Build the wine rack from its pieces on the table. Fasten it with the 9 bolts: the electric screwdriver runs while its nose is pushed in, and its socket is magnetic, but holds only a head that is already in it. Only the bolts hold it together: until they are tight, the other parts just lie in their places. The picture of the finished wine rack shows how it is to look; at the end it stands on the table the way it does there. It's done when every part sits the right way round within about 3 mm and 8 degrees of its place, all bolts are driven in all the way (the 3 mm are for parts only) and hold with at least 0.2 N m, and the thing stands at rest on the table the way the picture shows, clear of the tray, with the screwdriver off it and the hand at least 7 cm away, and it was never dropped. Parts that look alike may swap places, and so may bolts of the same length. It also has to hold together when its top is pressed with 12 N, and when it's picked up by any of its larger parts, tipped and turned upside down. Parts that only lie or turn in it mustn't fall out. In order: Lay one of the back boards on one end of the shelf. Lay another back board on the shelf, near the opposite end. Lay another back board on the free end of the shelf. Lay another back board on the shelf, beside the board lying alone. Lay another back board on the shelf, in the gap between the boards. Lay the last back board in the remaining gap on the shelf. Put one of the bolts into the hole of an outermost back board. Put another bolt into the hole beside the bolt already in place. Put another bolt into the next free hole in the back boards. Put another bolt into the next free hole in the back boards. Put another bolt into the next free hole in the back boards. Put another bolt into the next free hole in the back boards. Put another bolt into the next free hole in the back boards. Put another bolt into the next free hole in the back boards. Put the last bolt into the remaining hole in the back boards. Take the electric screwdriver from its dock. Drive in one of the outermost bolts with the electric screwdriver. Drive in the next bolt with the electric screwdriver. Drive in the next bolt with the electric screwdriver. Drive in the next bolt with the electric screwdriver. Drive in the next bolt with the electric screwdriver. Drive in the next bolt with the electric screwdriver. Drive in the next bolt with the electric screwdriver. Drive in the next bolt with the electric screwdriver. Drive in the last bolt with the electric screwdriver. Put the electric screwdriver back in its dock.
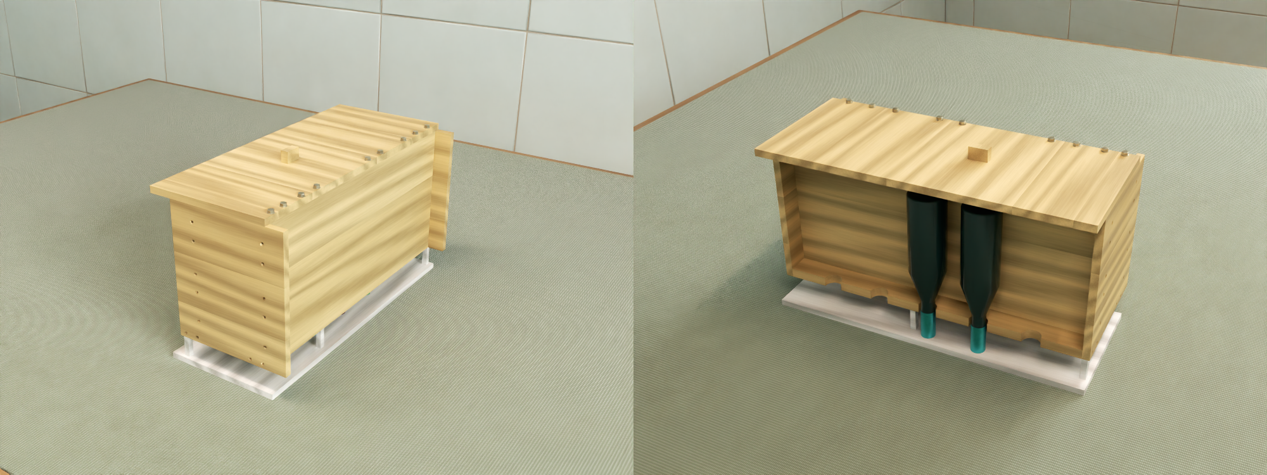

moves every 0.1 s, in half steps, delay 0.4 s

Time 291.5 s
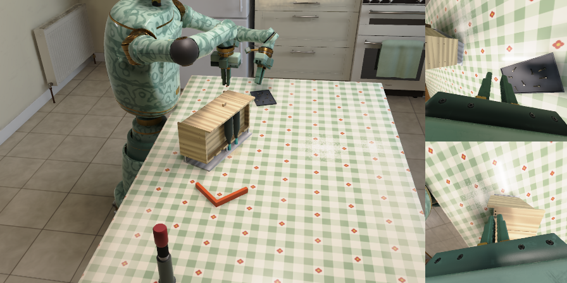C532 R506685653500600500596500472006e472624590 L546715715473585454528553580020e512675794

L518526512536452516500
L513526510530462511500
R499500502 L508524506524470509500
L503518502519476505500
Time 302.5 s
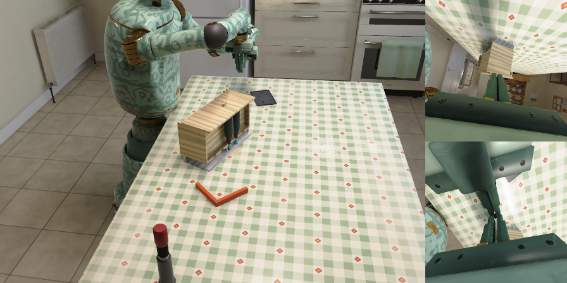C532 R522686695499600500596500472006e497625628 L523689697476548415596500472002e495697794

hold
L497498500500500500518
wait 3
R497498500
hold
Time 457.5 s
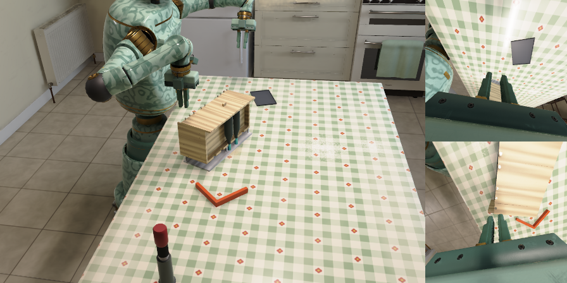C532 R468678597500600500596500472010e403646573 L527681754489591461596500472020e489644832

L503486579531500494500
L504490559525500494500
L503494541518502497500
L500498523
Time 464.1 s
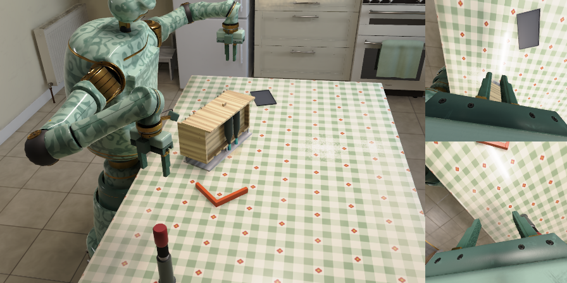C532 R454678497500600501578501438069e386646486 L513677697500600499596500472020e465639750

R513504423498572499500
R511502422498572499500
R512502420497572500500
R514504424499570502500
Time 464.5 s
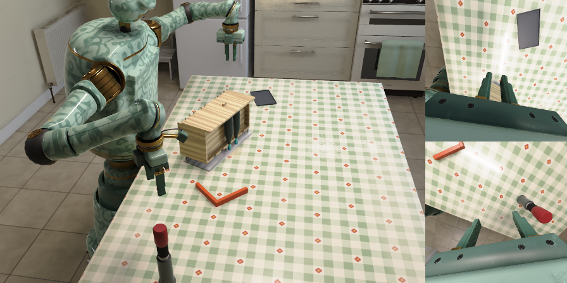C532 R456679480500600501535501406069e387645486 L513677697500600499596500472020e465639750

R513504429498566499500
R510502439498556499500
R507500449497546500500
R507500462497536500500
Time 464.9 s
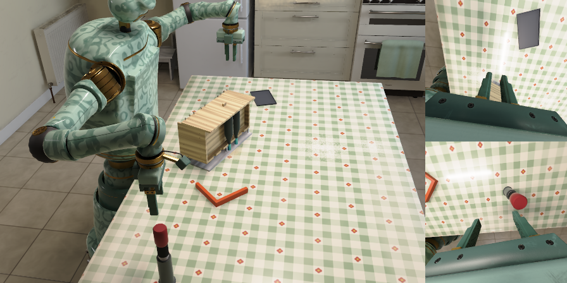C532 R459680464499600501482501402069e392642484 L513676697500600499596500472020e465639750

R506498474498524499500
R503498487498514499500
hold
R498498499
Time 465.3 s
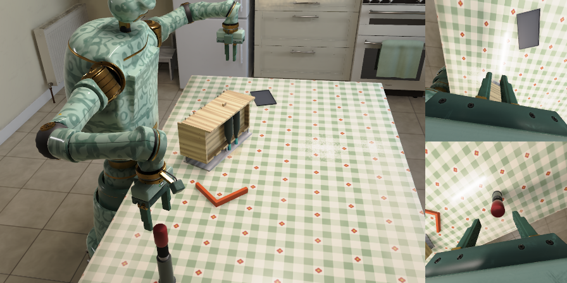C532 R461681452499600501448500415069e397639483 L513677697500600499596500472020e465639750

hold
hold
hold
hold
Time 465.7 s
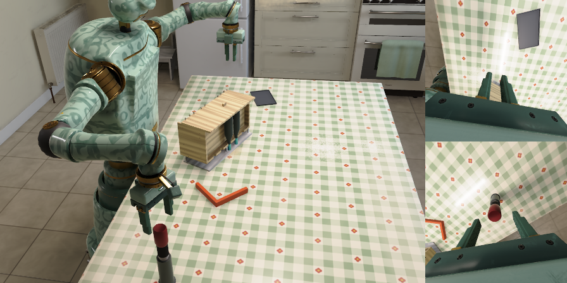C532 R461680450500600500443500418069e398639483 L513677697500600499596500472020e465639750

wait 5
R499504502500500500495
R499520504
R498540509500500500489
R498552509
R499556507
R499550504
R499540502
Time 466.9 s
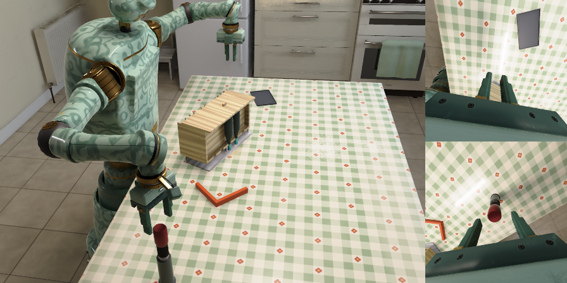C532 R461684451500600500443500418056e397640484 L513677697500600499596500472020e465639750

R498534499
R500532497
R500518500
hold
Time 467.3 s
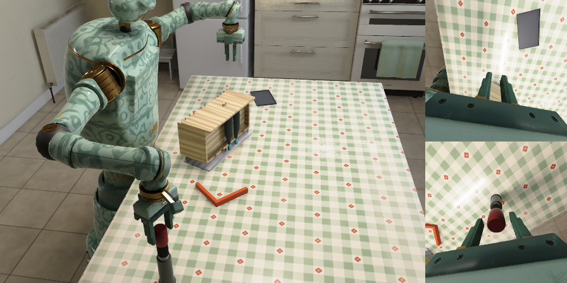C532 R461695452500600500443500418056e396641484 L513677697500600499596500472020e465639750

hold
R498500499500500500460
R498500499500500500460
R500500500500500500460
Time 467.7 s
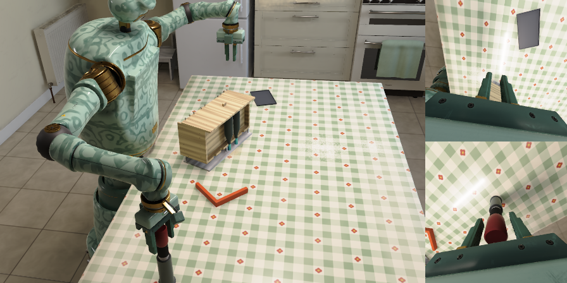C532 R461700452500600500443500418056e396641484 L513677697500600500596500472020e465639750

R498498499500500500490
R498498499500500500490
R498498499500500500490
hold
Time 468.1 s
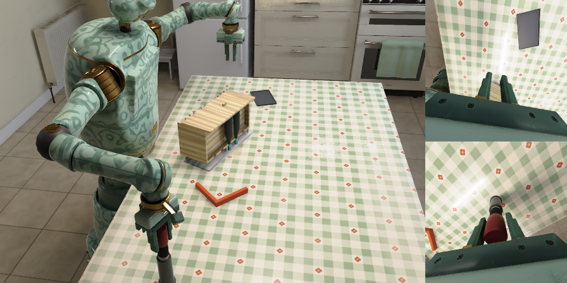C532 R461700452500600500443500418036e396641484 L513677697500600499596500472020e465639750

hold
hold
hold
hold
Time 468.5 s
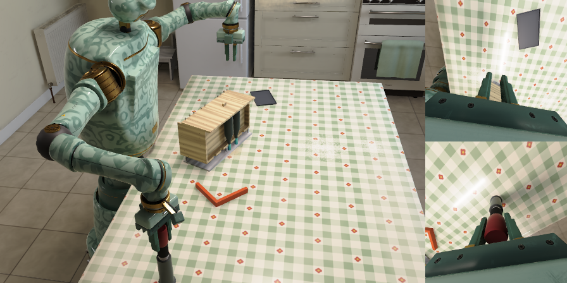C532 R461700452500600501443501418036e396641484 L513677697500600499596500472020e465639750

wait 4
R500494500
R500482500
R500468500
R500458503
R500450503
R500436500
R499424502
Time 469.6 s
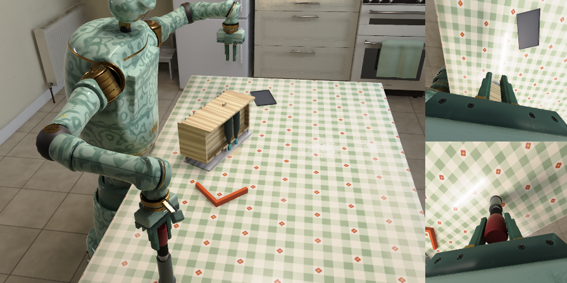C532 R461697452500600500443500418036e396641484 L513676697500600500596500472020e465639750

R500420503
R503420510
R506426528
R509438553
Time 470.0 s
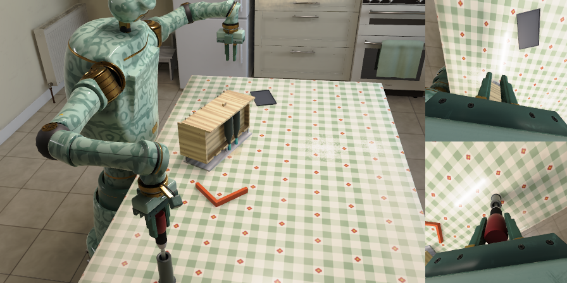C532 R461684452500600500443500418036e396640484 L513676697500600500596500472020e465639750

R514454578
R518466593500500500500
R517474601
R517478601
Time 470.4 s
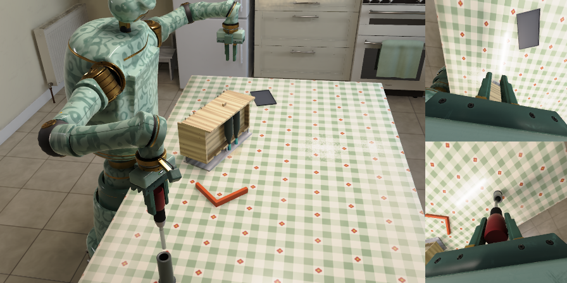C532 R462669458500600500443500418036e398637483 L513676697500600500596500472020e465639750

R519478602
R520478600
R518476599e530476501
R517476601
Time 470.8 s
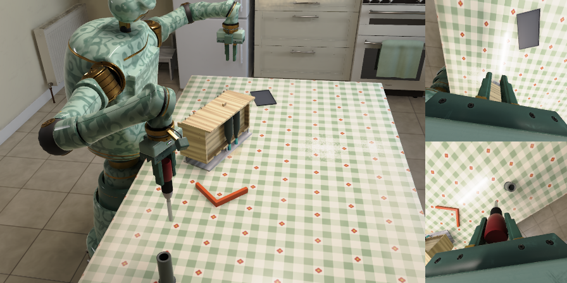C532 R466663478500600500443500418036e399636483 L513677697500600500596500472020e465639750

R516476602
R519480602e549468506
R520478600 Le502506501
R517478601e561466513
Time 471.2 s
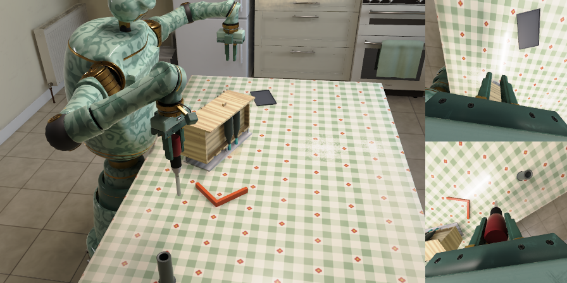C532 R470659499500600500443500418036e406632483 L513676697500600500596500472020e465638750

R517480601 Le500506500
R517474601
R517478601e577470528
R521476599
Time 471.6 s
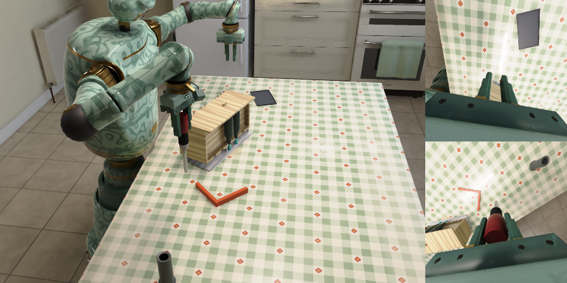C532 R475655521500600500443500418036e418626485 L513677697499600500596500472020e465638750

R518478593
R512482581
R510488562
R506494541
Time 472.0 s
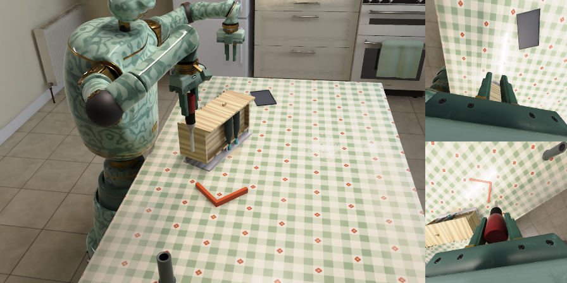C532 R479650542500600500443500418036e434619491 L513676697500600500596500472020e465638750

R502496520
hold
hold
hold
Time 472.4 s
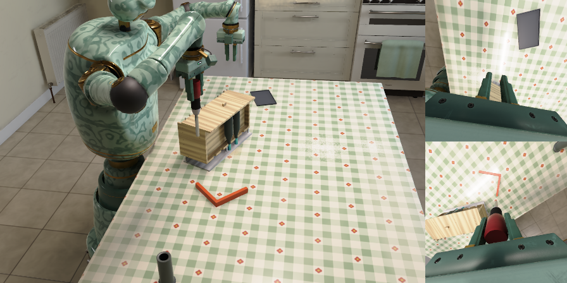C532 R482647555500600500443500418036e445616497 L513677697500600500596500472020e465638750

hold
B498503500
B495510500
B490518499
B486525499
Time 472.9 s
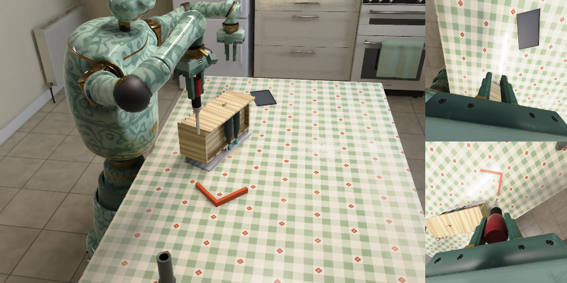C532 R482647556500600500443500418036e446616498 L513677697500600499596500472020e465638750

B483531499
B480535499
B479539499
B478540499
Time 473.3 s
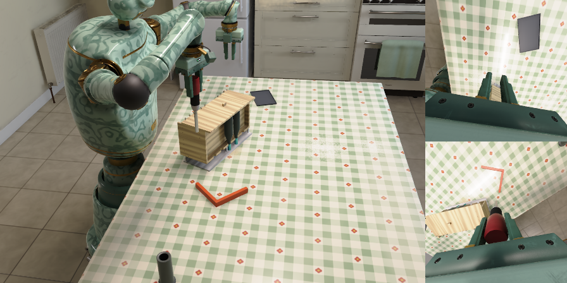C532 R479647564500600501443500418036e443616505 L511677705500600500596500472020e463638757

B478539499
B480537499
B482533499
B485527500
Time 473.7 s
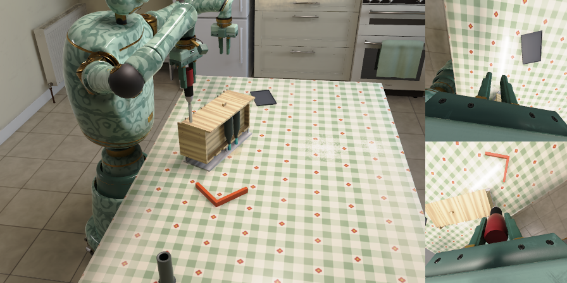C532 R474647581500600500443500418036e437616523 L505677722500600499596500472020e458638775

B489520500
B493513500
hold
hold
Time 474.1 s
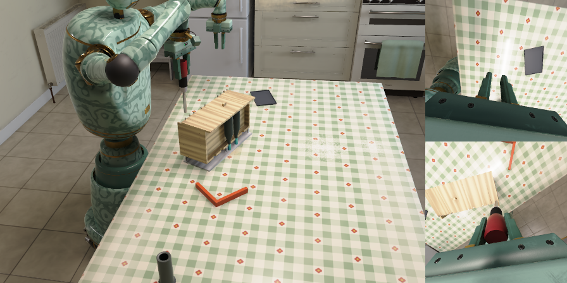C532 R468647597500600500443500418036e432616538 L500677738500600499596500472020e453638790

hold
hold
hold
hold
